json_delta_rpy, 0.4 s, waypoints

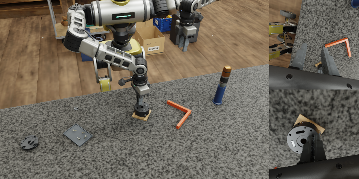R 433 3 62, 0 0 -100, -99 -15 0, 4. L 315 251 268, 0 1 -100, 100 8 0, 31. Base. Camera 1242 -236 842, -74 20 -64, 25 97 1

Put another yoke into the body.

{"right": {"position": {"x": 0.0, "y": 0.0, "z": 9.2}, "rotation": {"roll": 0.0, "pitch": 0.1, "yaw": 0.0}, "grip": 0.00}, "left": {"position": {"x": -0.2, "y": -0.3, "z": -0.3}, "rotation": {"roll": -0.1, "pitch": -0.1, "yaw": 0.2}}}
